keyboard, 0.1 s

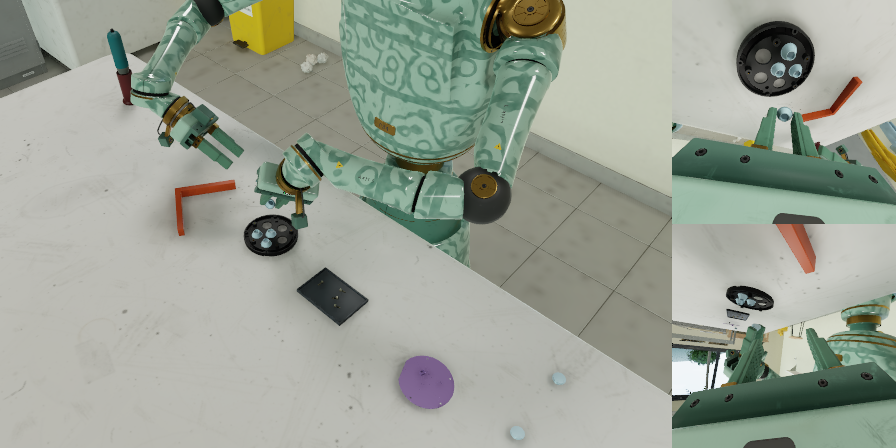R -216 760 961, 76 55 -33, 19 30 94, 60. L -126 789 856, -40 82 41, -91 -39 -11, 21. Camera 1630, 0 71 71, 100 0 0

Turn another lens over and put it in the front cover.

R> a3 f1 w4 i4 e1 L> a2 f4 w1 k5 e4 l2 x2
